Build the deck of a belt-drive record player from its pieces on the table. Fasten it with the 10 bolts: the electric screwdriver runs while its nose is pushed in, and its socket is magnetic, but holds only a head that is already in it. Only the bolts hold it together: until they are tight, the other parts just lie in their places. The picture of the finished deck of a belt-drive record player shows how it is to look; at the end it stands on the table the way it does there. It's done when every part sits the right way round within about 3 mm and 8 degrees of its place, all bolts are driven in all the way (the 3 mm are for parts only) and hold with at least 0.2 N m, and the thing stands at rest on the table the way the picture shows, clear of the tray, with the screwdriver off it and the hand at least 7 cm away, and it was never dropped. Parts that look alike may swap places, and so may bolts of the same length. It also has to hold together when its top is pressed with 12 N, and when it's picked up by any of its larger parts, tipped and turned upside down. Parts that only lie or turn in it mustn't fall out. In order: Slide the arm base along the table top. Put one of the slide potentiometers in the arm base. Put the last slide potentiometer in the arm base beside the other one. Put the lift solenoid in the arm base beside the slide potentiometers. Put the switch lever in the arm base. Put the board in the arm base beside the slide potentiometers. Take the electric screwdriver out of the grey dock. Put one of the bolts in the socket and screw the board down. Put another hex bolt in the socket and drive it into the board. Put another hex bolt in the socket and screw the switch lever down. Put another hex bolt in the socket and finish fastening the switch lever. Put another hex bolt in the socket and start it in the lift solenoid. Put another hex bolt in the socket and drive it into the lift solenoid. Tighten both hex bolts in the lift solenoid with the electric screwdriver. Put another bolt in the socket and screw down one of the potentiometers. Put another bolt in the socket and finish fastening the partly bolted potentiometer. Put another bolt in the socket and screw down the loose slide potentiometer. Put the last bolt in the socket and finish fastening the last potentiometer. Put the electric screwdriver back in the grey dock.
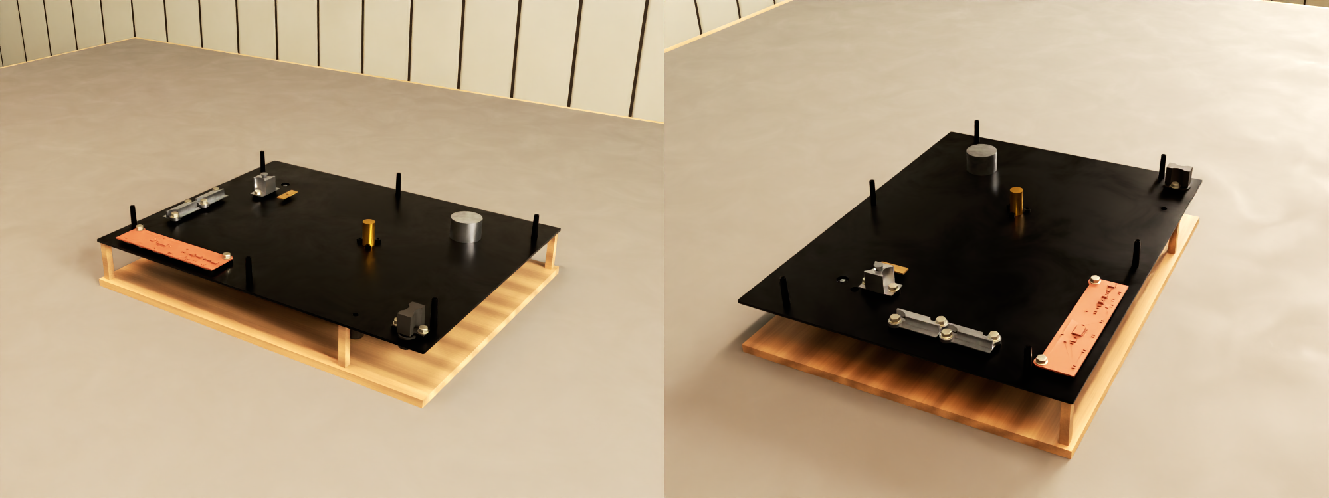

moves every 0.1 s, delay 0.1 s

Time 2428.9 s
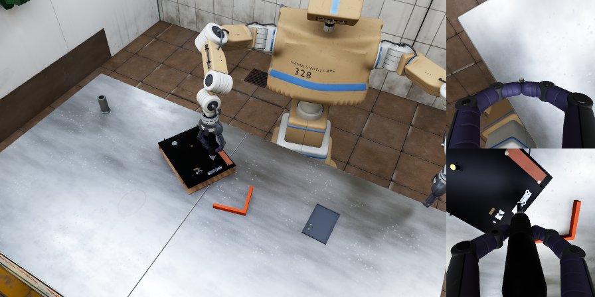C548 R491770494504600496592495461022t500481645i500519646e491686550 L690791443500600500421500439000t500508630i500495631e697706495

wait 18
R499499502
R499500502
hold
R501500502
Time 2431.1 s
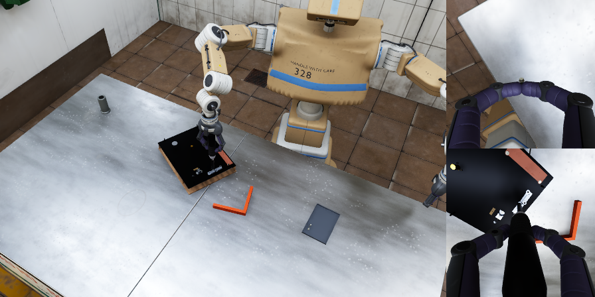C548 R491771494504600496592495461022t500481645i500519646e491687550 L690791443500600500421500439000t500508630i500495631e697706495

R501500503
R501501503
R500500502
R500501501
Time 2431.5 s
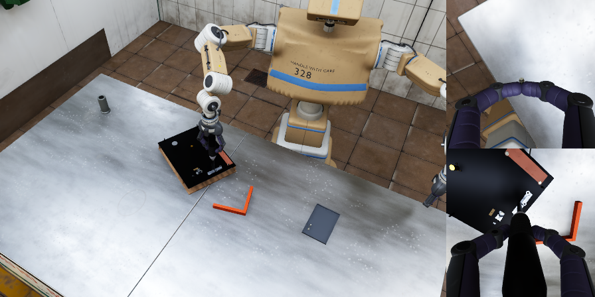C548 R491772495504600496592495461022t500481645i500519646e491687550 L690791443500600500421500439000t500508630i500495631e697706495

R500501501
R500498502
hold
hold
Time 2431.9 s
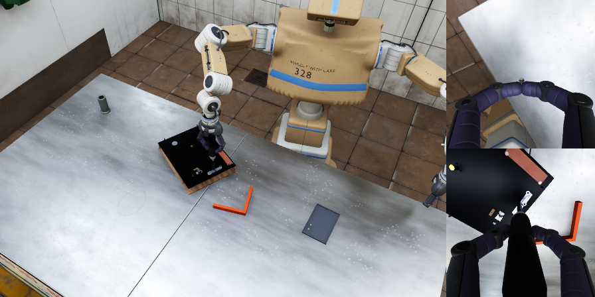C548 R491772494504600496592495461022t500481645i500520646e491687550 L690791442500600500421500439000t500508630i500495631e697706495

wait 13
Li500508495
hold
hold
hold
hold
hold
hold
hold
hold
hold
hold
hold
hold
R501498502
hold
R502498502
R501499502
hold
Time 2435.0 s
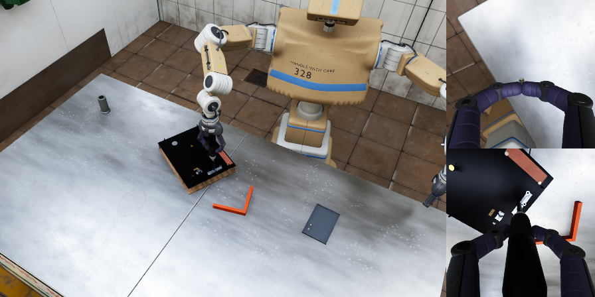C548 R492772495504600496592495461022t500481645i500520646e491687550 L690791443500600500421500439000t500508630i500495631e697706495

hold
hold
hold
hold
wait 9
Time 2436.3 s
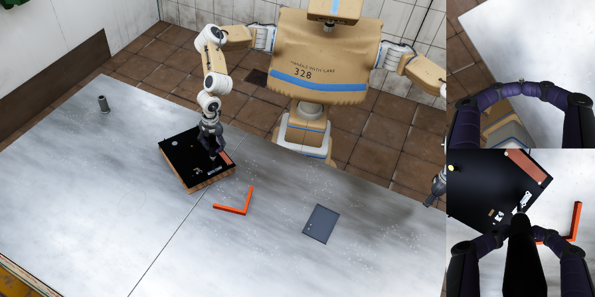C548 R492772495504600496592495461022t500481645i500520646e490687550 L690791443500600500421500439000t500508630i500495631e697706495

hold
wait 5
R500499502
R500502502i500459475
R500506502
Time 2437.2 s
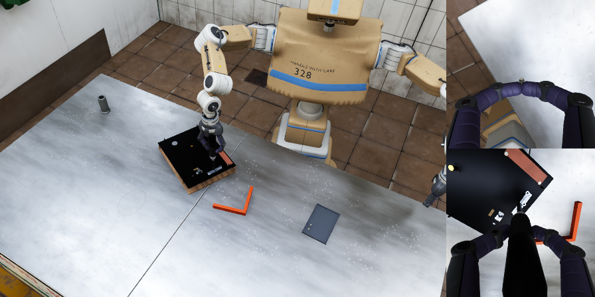C548 R492772495504600496592495461022t500481645i500520646e490687550 L690791443500600500421500439000t500508630i500495631e697706495

R500508502
R499508502
R499507502i500459476
R499508502
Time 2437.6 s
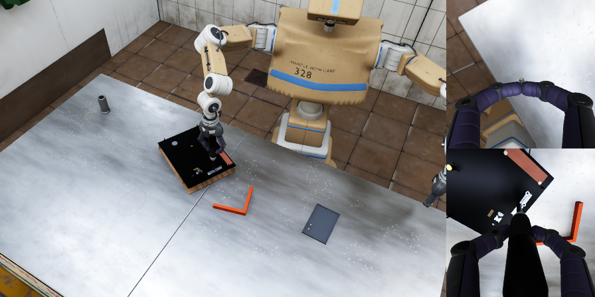C548 R492773494504600495592495461021t500481645i500519646e490688550 L690791443500600500421500439000t500508630i500495631e696706495

R499509502
Rt500528486
R499509502
hold
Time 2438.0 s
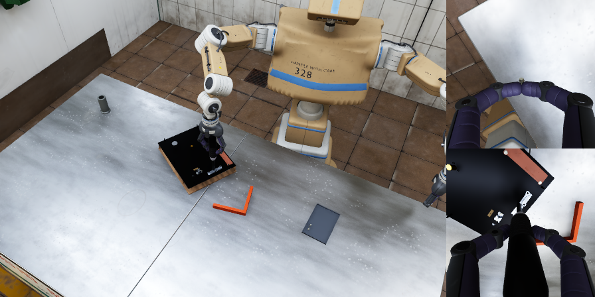C548 R492774494504600495592495461021t500481645i500520646e490689550 L690791443500600500421500439000t500508630i500495631e696706495

hold
hold
R499509503
hold
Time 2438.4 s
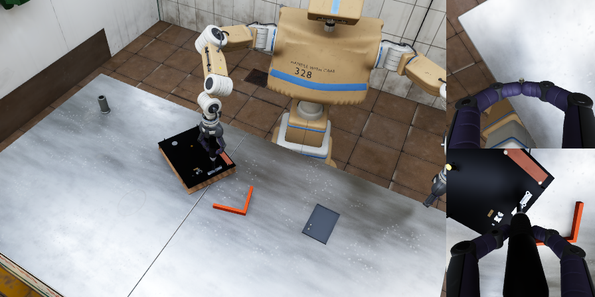C548 R492774494504600496592495461021t500481645i500520646e490689549 L690791443500600500421500439000t500508630i500495631e696706495

hold
hold
hold
R499509502
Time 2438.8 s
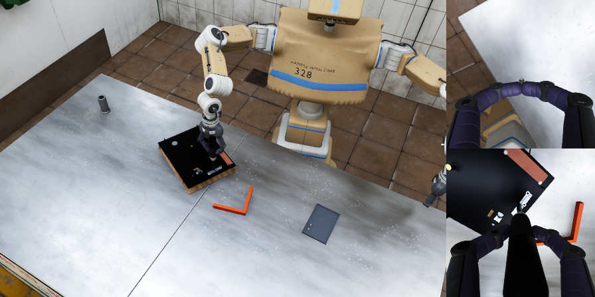C548 R492774494504600495592495461021t500481645i500520646e490689550 L690791443500600500421500439000t500508630i500495631e696706495

hold
hold
hold
hold
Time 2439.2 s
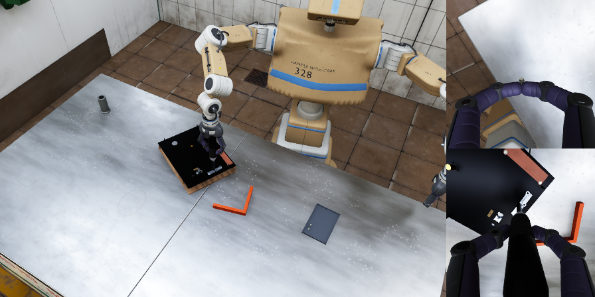C548 R492774494504600496592495461021t500481645i500520646e490689549 L690791443500600500421500439000t500508630i500495631e696706495

R499509503
hold
hold
hold
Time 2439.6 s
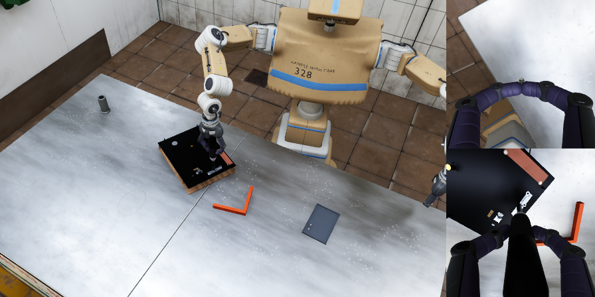C548 R492774494504600495592495461021t500481645i500520646e490689549 L690791443500600500421500439000t500508630i500495631e696706495

hold
R499509502
hold
hold
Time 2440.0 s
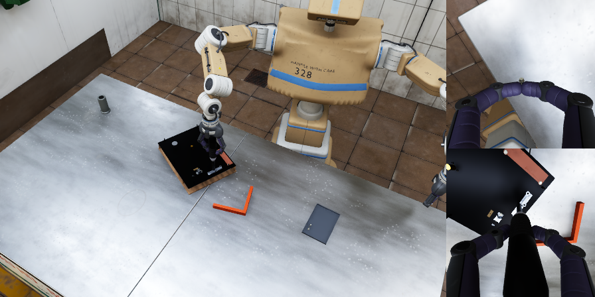C548 R492774494504600496592495461022t500481645i500520646e490689549 L690791443500600500421500439000t500508630i500495631e696706495

R499509503
hold
hold
hold
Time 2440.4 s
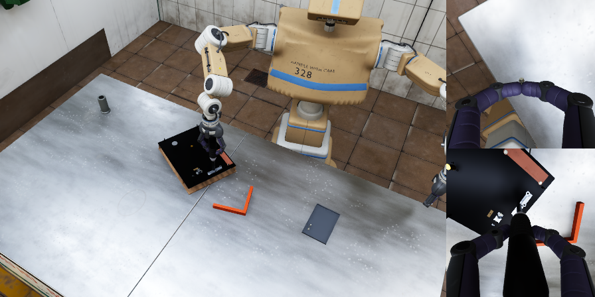C548 R492774494504600495592495461022t500481645i500520646e490689549 L690791443500600500421500439000t500508630i500495631e696706495

hold
hold
hold
hold
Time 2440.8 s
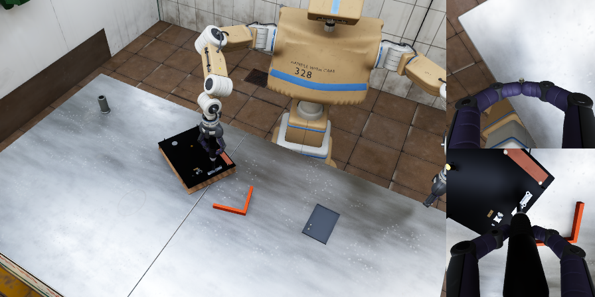C548 R492774494504600495592495461022t500481645i500520646e490689549 L690791443500600500421500439000t500508630i500495631e696706495

hold
hold
Re489541493
hold
